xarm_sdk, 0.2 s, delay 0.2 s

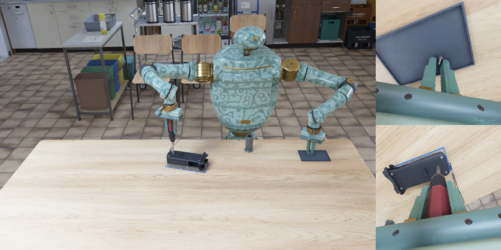R 454 -404 202, -2 1 -100, -38 -92 0, 30. L 386 317 15, 0 -1 -100, -58 -82 1, 10. Base. Camera 1987 -254 1078, -87 -4 -48, -2 100 -4
right.set_servo_cartesian([453.6, -403.6, 202.2, 180.0, 1.1, -22.5])
right.set_gripper_position(228)
left.set_servo_cartesian([386.0, 316.9, 15.1, 179.6, 0.0, -35.3])
left.set_gripper_position(77)
base.move(0.0, 0.0, 0.0)

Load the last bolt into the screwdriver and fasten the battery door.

right.set_servo_cartesian([453.4, -403.3, 203.3, 180.0, 1.0, -22.5])
right.set_gripper_position(0)
left.set_servo_cartesian([385.5, 317.5, 14.6, 179.5, 0.0, -35.3])
left.set_gripper_position(1)
base.move(0.0, 0.1, 0.0)
